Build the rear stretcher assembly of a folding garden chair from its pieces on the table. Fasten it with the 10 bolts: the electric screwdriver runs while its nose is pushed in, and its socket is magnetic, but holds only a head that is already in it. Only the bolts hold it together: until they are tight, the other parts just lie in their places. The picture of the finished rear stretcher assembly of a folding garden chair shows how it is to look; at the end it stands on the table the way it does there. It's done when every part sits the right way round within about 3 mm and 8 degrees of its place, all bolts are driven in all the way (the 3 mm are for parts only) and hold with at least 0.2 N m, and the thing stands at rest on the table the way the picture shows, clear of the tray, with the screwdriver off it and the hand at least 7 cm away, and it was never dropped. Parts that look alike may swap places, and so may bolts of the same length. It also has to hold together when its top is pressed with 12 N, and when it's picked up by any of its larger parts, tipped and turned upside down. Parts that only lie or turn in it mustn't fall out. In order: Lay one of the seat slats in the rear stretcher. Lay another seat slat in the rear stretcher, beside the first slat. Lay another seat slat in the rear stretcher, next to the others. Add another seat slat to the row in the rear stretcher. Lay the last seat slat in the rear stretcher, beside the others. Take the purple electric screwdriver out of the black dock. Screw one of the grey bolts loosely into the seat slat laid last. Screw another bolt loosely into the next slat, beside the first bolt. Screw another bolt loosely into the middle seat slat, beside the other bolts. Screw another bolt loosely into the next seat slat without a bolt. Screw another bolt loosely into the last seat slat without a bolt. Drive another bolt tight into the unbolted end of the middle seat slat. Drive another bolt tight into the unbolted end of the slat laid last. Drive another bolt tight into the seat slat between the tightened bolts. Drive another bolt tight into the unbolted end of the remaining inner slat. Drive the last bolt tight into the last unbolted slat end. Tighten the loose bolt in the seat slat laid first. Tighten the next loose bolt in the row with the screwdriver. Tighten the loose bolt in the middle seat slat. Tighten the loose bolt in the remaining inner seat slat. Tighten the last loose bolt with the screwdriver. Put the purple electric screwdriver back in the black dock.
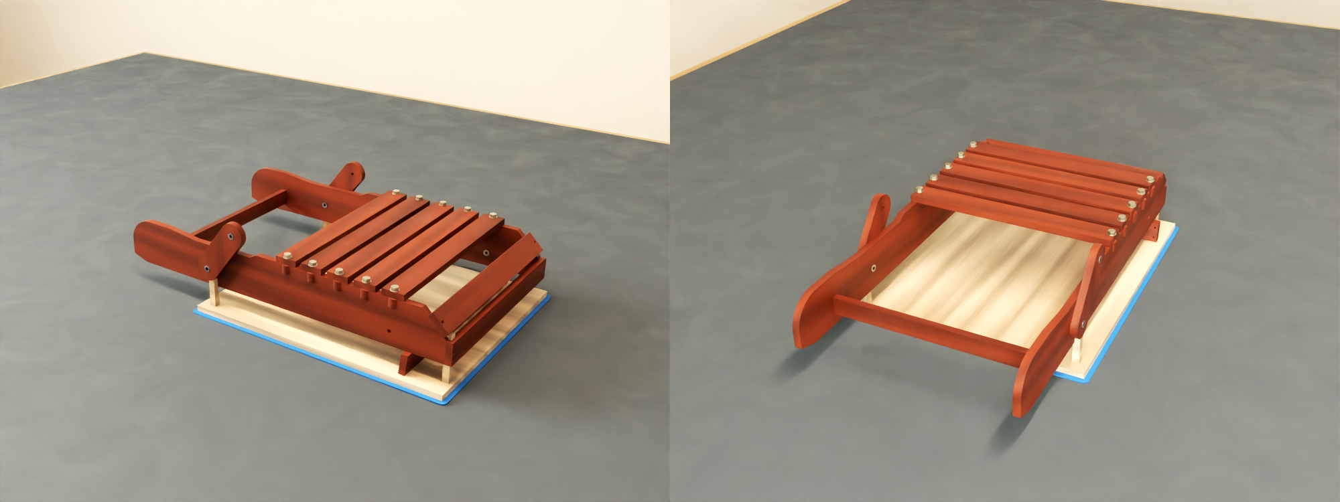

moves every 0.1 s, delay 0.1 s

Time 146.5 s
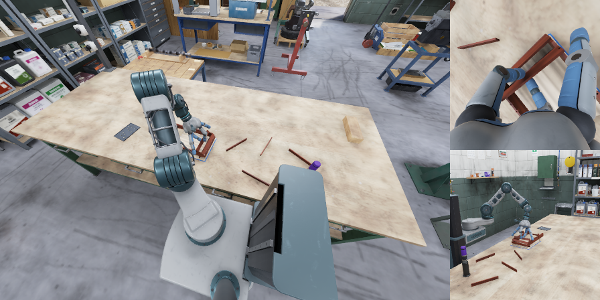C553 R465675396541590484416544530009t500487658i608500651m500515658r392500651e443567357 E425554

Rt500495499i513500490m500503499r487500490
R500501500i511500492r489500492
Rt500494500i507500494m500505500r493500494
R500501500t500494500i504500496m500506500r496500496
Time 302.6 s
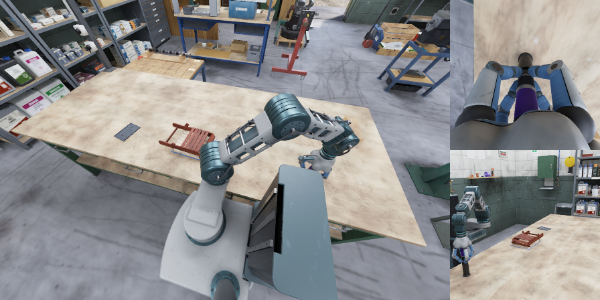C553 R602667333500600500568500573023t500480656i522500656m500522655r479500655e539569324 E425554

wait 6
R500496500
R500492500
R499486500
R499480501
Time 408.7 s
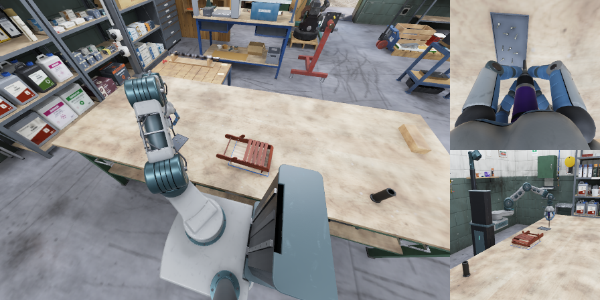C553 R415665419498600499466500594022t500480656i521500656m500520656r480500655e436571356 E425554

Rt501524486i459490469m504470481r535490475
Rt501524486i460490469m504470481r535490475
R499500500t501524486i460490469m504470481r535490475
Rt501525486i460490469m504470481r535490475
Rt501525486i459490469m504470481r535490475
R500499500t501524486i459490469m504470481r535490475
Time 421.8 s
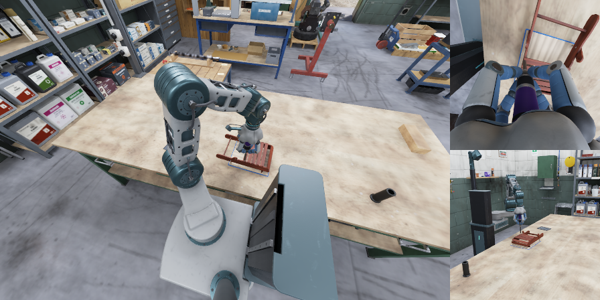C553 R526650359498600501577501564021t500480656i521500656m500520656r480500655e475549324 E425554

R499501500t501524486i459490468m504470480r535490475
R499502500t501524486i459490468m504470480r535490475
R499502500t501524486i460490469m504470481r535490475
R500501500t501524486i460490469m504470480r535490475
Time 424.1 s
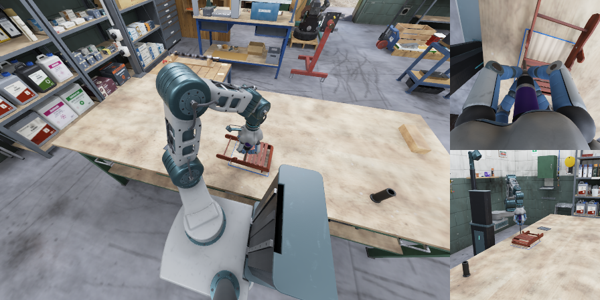C553 R526651359498600501577501564021t500480656i521500656m500520656r480500655e475549324 E425554

Rt501524486i460490469m504470480r535490475
R499499498t501524486i459490469m504470481r535490475
R501499498t501524486i459490468m504470480r535490475
R501500500t501524486i459490469m504470481r535490475
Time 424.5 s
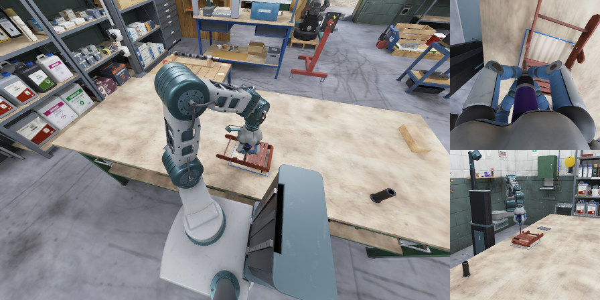C553 R526651358498600501577501564021t500480656i520500656m500520656r480500655e475549324 E425554

Rt501524486i460490469m504470481r535490475
Rt501524486i460490469m504470481r535490475
Rt501524486i459490469m504470481r535490475
Rt501524486i459490468m504470480r535490475
Rt501524486i459490469m504470481r535490475
R500500500t501524486i460490469m504470480r535490475
Rt501524486i460490469m504470480r535490475
Rt501524486i459490469m504470480r535490475
R500501500t501524486i459490468m504470480r535490475
R500502500t501524486i459490468m504470480r535490474
R500504500t501524486i460490469m504470480r535490474
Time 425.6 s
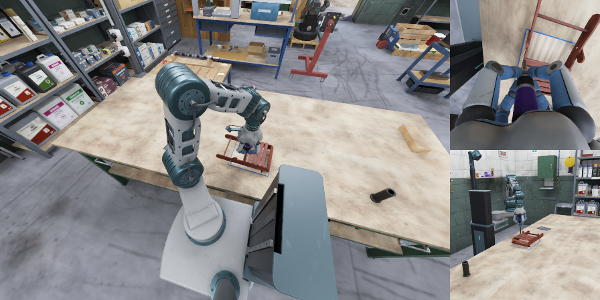C553 R526651359498600501577501564021t500480656i520500656m500520656r480500655e475549324 E425554

R500506500t501524486i460490469m504470480r535490474
R500505500t501524487i460490470m504470481r535490475
Rt501523487i460490470m504470480r535490475
Rt501523487i460490470m504470480r535490475
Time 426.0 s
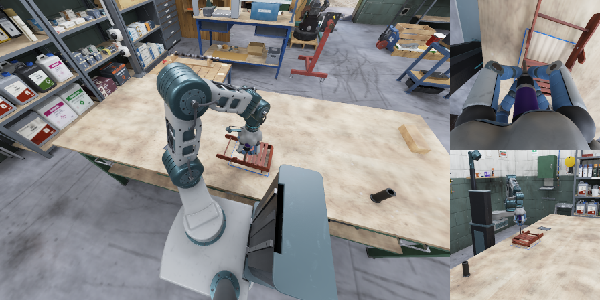C553 R526652359498600501577501564021t500480655i520500656m500520655r480500655e476549324 E425554

R500503501t501523487i460490470m504470481r535490475
Rt501524487i460490470m504470481r535490475
R500503500t501524487i460490470m504470481r535490475
R499503499t501523487i460490469m504469480r535490475
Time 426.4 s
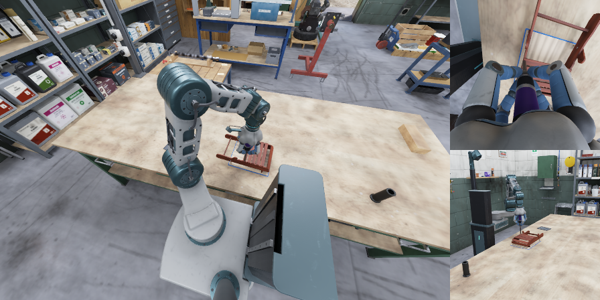C553 R526652359498600501577501564021t500480656i520500656m500520656r480500655e476549325 E425554

Rt501523487i460490469m504469480r535490474
Rt501523487i460490470m504470481r535490475
Rt501524487i460490470m504470481r535490475
Rt501524487i460490470m504470481r535490475
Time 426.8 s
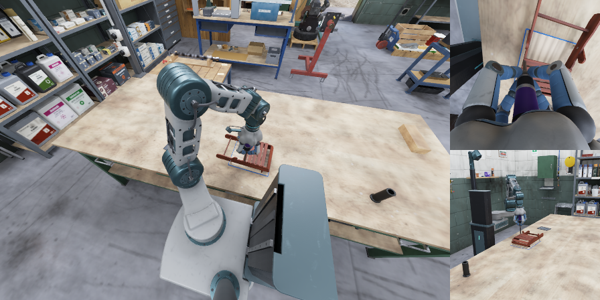C553 R526652359498600501577501564021t500480656i520500656m500520655r480500655e476549324 E425554

Rt501524487i460490470m504469481r535490475
R500503500t501523487i460490470m504469481r535490475
Rt501523487i460490470m504469481r535490475
Rt501524486i460490469m504469480r535490474
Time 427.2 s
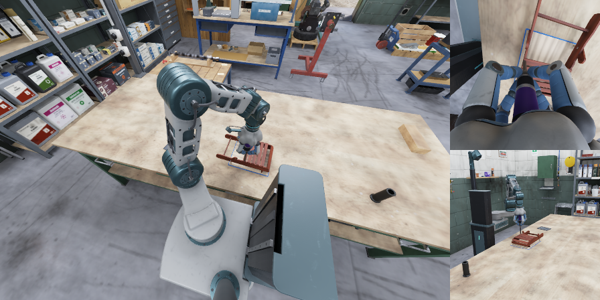C553 R526652359498600501577501564021t500480656i520500656m500520656r480500655e476549324 E425554

Rt501524486i460490469m504469480r535490474
Rt501524487i460490470m504469481r535490475
Rt501523487i460490470m504469480r535490475
Rt501523487i460490470m504469480r535490475
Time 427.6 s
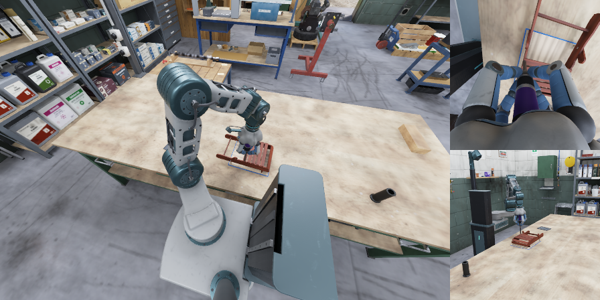C553 R526652359498600501577501564021t500480656i520500656m500520656r480500655e476549325 E425554

Rt501523487i460490470m504469481r535490475
Rt501524486i460490469m504469480r535490474
Rt501524486i460490469m504469480r535490474
Rt501524487i460490470m504469481r535490475
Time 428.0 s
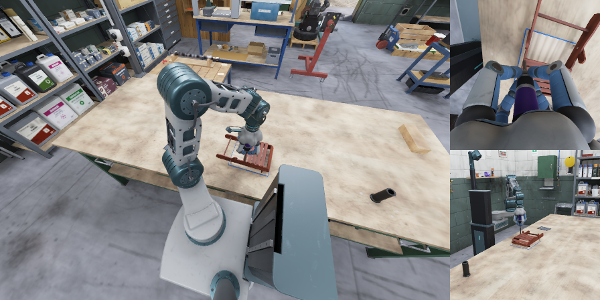C553 R526652359498600501577501564021t500480656i520500656m500520656r480500655e476549325 E425554

Rt501523487i460490470m504469480r535491475
R499501500t501523487i460490470m504469480r535491475
R499499500t501524486i460490469m504469480r535491474
R500499500t501524486i460491469m504469480r535491474
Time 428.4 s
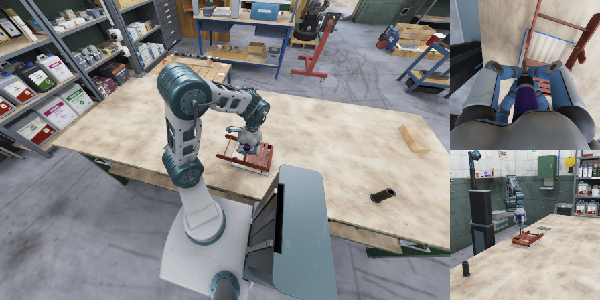C553 R526652359498600501577501564021t500480656i520500656m500520656r480500655e476549324 E425554

R500500500t501524486i460491469m504469480r535491474
Rt501524486i460491469m504469480r535491474
Rt501524486i460491469m504469480r535491474
Rt501524486i460491469m504469480r535491474
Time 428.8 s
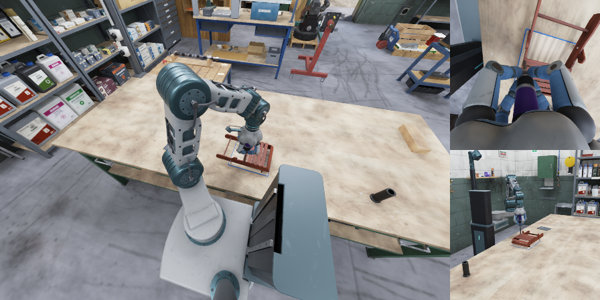C553 R526652359498600501577501564021t500480656i520500656m500520656r480500655e476549324 E425554

Rt501524486i460491469m504469480r535491474
Rt501524486i460491469m504469480r535491474
Rt501524486i460491469m504469480r535491474
Rt501524486i460491469m504469480r535491474
Rt501524486i460491469m504469480r535491474
Rt501524486i460491469m504469480r535491474
Rt501524486i460491469m504469480r535491474
Rt501524486i460491469m504469480r535491474
Rt501524487i460491470m504469480r535491475
Rt501524487i460491470m504469480r535491475
Rt501524486i460491469m504469480r535491474
Rt501524486i460491469m504469480r535491474
Rt501524486i460491469m504469480r535491474
Rt501524486i460491469m504469480r535491474
Rt501524486i460491469m504469480r535491474
Rt501524487i460491470m504469480r535491475
Rt501524487i460491470m504469480r535491475
Rt501524486i460491469m504469480r535491474
Rt501524486i460491469m504469480r535491474
Rt501524486i460491469m504469480r535491474
Rt501524487i460491470m504469480r535491475
Rt501524487i460491470m504469480r535491475
Rt501524486i460491469m504469480r535491474
Rt501524486i460491469m504469480r535491474
Rt501524486i460491469m504469480r535491474
Rt501524487i460491470m504469480r535491475
Rt501524487i460491470m505469480r535491475
Rt501524486i460491469m505469480r535491474
Rt501524486i460491469m505469480r535491474
Rt501524486i460491469m505469480r535491474
Rt501524487i460491470m505469480r535491475
Rt501524487i460491470m505469480r535491475
Rt501524487i460491470m505469480r535491475
Rt501524486i460491469m505469480r535491474
Rt501524486i460491469m505469480r535491474
Rt501524486i460491469m505469480r535491474
Rt501524487i460491470m505469480r535491475
Rt501524487i460491470m505469480r535491475
Rt501524487i460491470m505469480r535491475
Rt501524486i460491469m505469480r535491475
Rt501524486i460491469m505469480r535491475
Rt501524487i460491470m505469480r535491475
Rt501524487i460491470m505469480r535491475
Rt501524487i460491470m505469480r535491475
Rt501524486i460491469m505469480r535491475
Rt501524486i460491469m505469480r535491475
Rt501524487i460491470m505469480r535491475
Rt501524487i460491470m505469480r535491475
Rt501524487i460491470m505469480r535491475
Rt501524486i460491469m505469480r535491475
Rt501524486i460491469m505469480r535491475
Rt501524487i460491470m505469480r535491475
Rt501524487i460491470m505469480r535491475
Rt501524487i460491470m505469480r535491475
Rt501524486i460491469m505469480r535491475
Rt501524486i460491469m505469480r535491475
Rt501524487i460491470m505469480r535491475
Rt501524487i460491470m505469480r535491475
Rt501524487i460491470m505469480r535491475
Rt501524486i460491469m505469480r535491475
Rt501524486i460491469m505469480r535491475
Rt501524486i460491469m505469479r535491474
Rt501524487i460491470m505469480r535491475
Rt501524487i460491470m505469480r535491475
Rt501524487i460491470m505469480r535491475
Rt501524486i460491469m505469479r535491474
Rt501524486i460491469m505469480r535491475
Rt501524486i460491470m505469480r535491475
Rt501524487i460491470m505469480r535491475
Rt501524487i460491470m505469480r535491475
Rt501524486i460491469m505469479r535491474
Rt501524486i460491470m505469480r535491475
Rt501524486i460491470m505469480r535491475
Rt501524486i460491470m505469480r535491475
R500500500t501524486i460491469m505469479r535491474
R500498500t501524486i460491469m505469479r535491474
R500497500t501524486i460491470m505469480r535491475
R500495500501500499500t501524486i460491470m505469480r535491475
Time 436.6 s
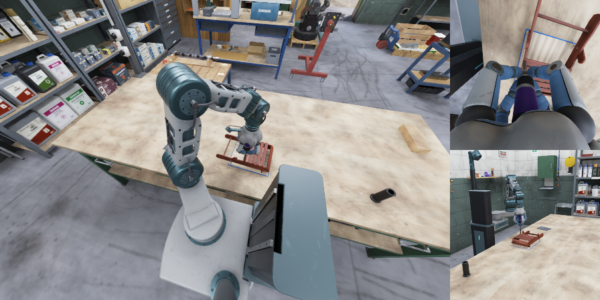C553 R526652359498600501577501564021t500480656i520500656m500521656r480500655e475549324 E425554

R500492499t501524486i460491470m505469480r535491475
R500490499t501524486i460491470m505469480r535491475
R499487501t501524486i460491470m505469480r535491475
R495486504500499500500t501524486i460491470m505469480r535491475
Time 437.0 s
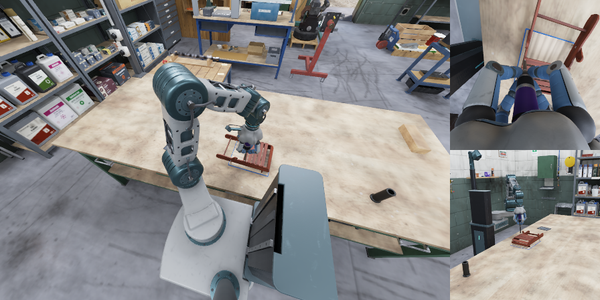C553 R526649359499600502577500564021t500480656i520500656m500521656r480500655e474549323 E425554

R489488506500498500500t501524486i460491470m505469480r535491475
R481490510500496501500t501524486i460491470m505469480r535491475
R475493514500493500500t501524486i460491470m505469480r535491475
R468496517500491500500t501524486i460491470m505469480r535491475
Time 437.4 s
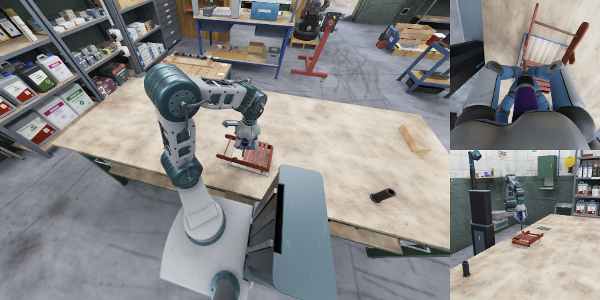C553 R521644361498600502575500566021t500480656i520500656m500521656r480500655e470548321 E425554

R463498519500490500500t501524486i460491470m505469480r535491475
R459499522500489500500t501524486i460491470m505469480r535491475
R456500524500488500500t501524486i460491470m505469480r535491475
R454500525500488501500t501524486i460491470m505469480r535491475
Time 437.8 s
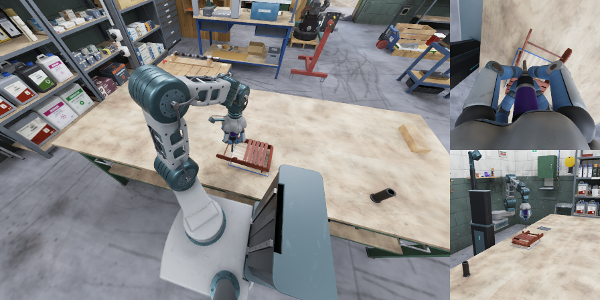C553 R506643370499600501564500577021t500480656i520500656m500521656r480500655e463548320 E425554

R453500525500487501500t501524486i460491470m505469480r535491475
R453500525500486500500t501524485i460491469m505469479r535491474
R453500526501485500500t501525485i460491469m505469479r535491474
R454500525501485501500t501524486i460491469m505469479r535491474
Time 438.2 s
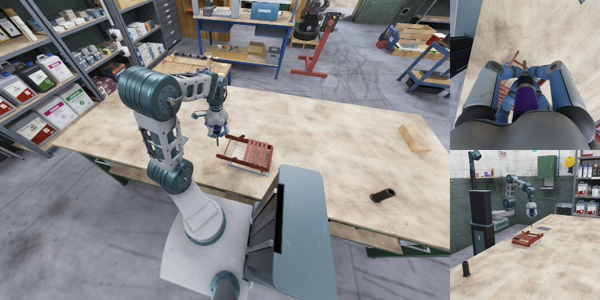C553 R486644381498600500548500588021t500480656i520500656m500521656r480500655e458549322 E425554

R456500525500485501500t501523487i460491470m505469480r535491475
R455500525500485500500t501523487i460491470m505469480r535491475
R454500525501485500500t501524486i460491469m505469479r535491474
R454499525501486501500t501524486i460491469m505469479r535491474
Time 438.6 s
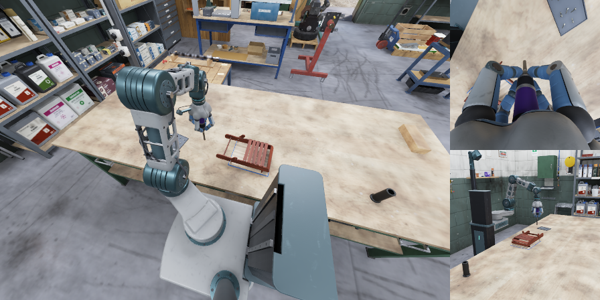C553 R467644392498600500527501596021t500480656i520500656m500521656r480500655e454551327 E425554

R454498525500486501500t501524486i460491469m505469479r535491474
R455498525500485500500t501523486i460491469m505469479r535491474
R456499523501486500500t501524486i460491469m505469479r535491474
R463503519501487501500t501524486i460491469m505469479r535491474
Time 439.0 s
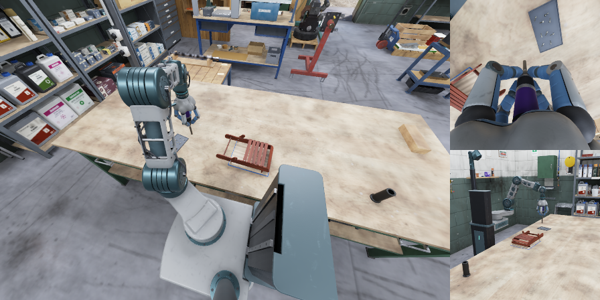C553 R447644403498600499506501600021t500480655i520500656m500521656r480500655e449554336 E425554

R470509515501488501500t501524486i460491469m505469479r535491474
R477516512501489501500t501524486i460491469m505468479r535491474
R482521509501490500500t501524486i460491469m505468479r535491474
R489525507500491500500t501524486i460491469m505468479r535491474
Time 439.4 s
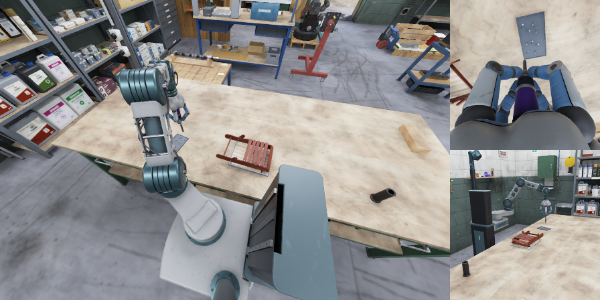C553 R433648411498600499488500599021t500480655i520500656m500521656r480500655e444559344 E425554

R494528504500492501500t501524486i460491469m505468479r535491474
R498527502501494501500t501524486i460491469m505468479r535491474
R500523500501496500500t501524486i460491469m505468479r535491474
R500516499t501524486i459491469m505468479r535491474
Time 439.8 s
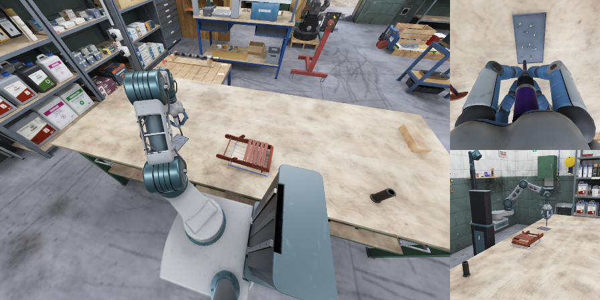C553 R430660413498600499476500597021t500480655i520500656m500521656r480500655e443563349 E425554

R500511499t501524486i459491469m505468479r535491474
Rt501524486i460491469m505468479r535491474
Rt501524486i460491469m505468479r535491474
R501499500t501524486i460491469m505468479r535491474
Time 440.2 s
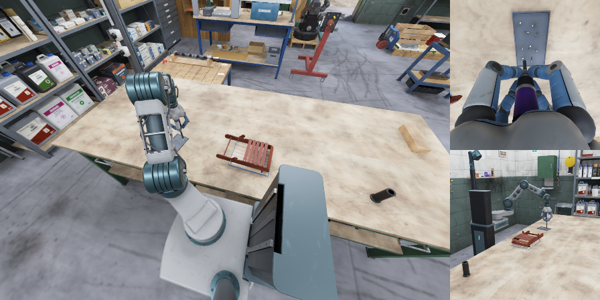C553 R430665413498600499475500597021t500480655i520500656m500521656r480500655e442565351 E425554

Rt501524486i460491469m505468479r535491474
Rt501524486i460491469m505468479r535492474
Rt501524486i460491469m505468479r535492474
Rt501524486i460491469m505468479r535492474
Rt501524486i460491469m505468479r535492474
Rt501524486i460491469m505468479r535492474
Rt501524486i460491469m505468479r535492474
Rt501524486i460491469m505468479r535492474
Rt501524486i460491469m505468479r535492474
Rt501524486i460492469m505468479r535492474
Rt501524486i460492469m505468479r535492474
Rt501524486i460492469m505468479r535492474
Rt501524486i460492469m505468479r535492474
Rt501524486i460492469m505468479r535492474
Rt501524486i460492469m505468479r535492474
Rt501524486i460492469m505468479r535492474
Rt501524486i460492469m505468479r535492474
Rt501524486i460492469m505468479r535492474
Rt501524486i460492469m505468479r535492474
Rt501524486i460492469m505468479r535492474
Rt501524486i460492469m505468479r535492474
Rt501524486i460492469m505468479r535492474
Rt501524486i460492469m505468478r535492474
Rt501524486i460492469m505468478r535492474
Rt501524486i460492469m505468478r535492474
Rt501524486i460492469m505468478r535492474
Rt501524486i460492469m505468478r535492474
Rt501524486i460492469m505468478r535492474
Rt501524486i460492469m505468478r535492474
Rt501524486i460492469m505468478r535492474
Rt501524486i460492469m505468478r535492474
Rt501524486i460492469m505468478r535492474
Rt501524486i460492469m505468478r535492474
Rt501524486i460492469m505468478r535492474
Rt501524486i460492469m505468478r535492474
Rt501524486i460492469m505468478r535492474
Rt501524486i460492469m505468478r535492474
Rt501524486i460492469m505468478r535492474
Rt501524486i460492469m505468478r535492474
Rt501524486i460492469m505468478r535492474
Rt501524486i460492469m505468478r535492474
Rt501524486i460492469m505468478r535492474
Rt501524486i460492469m505468478r535492474
Rt501524486i460492469m505468478r535492474
Rt501524486i460492469m505468478r535492474
Rt501524486i460492469m505468478r535492474
Rt501524486i460492469m505468478r535492474
Rt501524487i460492470m505468479r535492474
Rt501524487i460492470m505468479r535492474
Rt501524486i460492469m505468478r535492474
Rt501524486i460492469m505468478r535492474
Rt501524486i460492469m505467478r535492474
R500500499t501524486i460492470m505467479r535492474
R500501497t501524486i460492470m505467479r536492474
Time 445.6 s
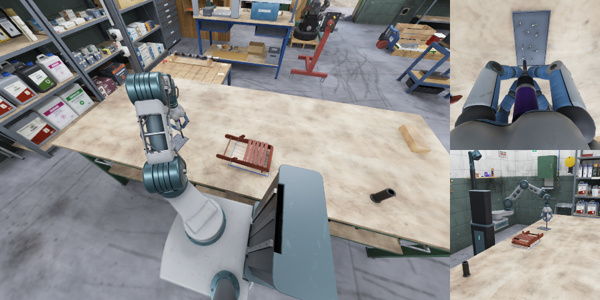C553 R430665413498600499475500597021t500480656i520500656m500520656r480500655e442565351 E425554

R500501495499500500500t501524486i460492469m505467478r536492474
R500501494t501524486i460492469m505467478r535492474
R500502495t501524486i460492470m505467478r535492474
R500502497t501524486i460492470m505467478r536492474
